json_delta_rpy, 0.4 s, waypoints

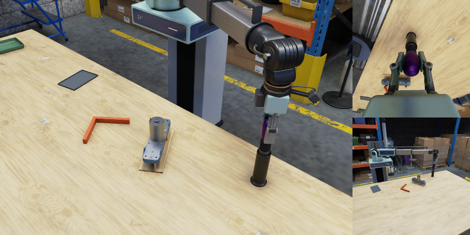R 473 789 179, 0 0 -100, 77 64 0, 34. Base. Camera 1174 1113 753, -59 -56 -58, -68 73 0

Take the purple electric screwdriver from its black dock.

{"arm": {"position": {"x": 0.0, "y": 0.0, "z": 9.0}, "rotation": {"roll": 0.1, "pitch": 0.0, "yaw": 0.0}, "grip": 0.00}}
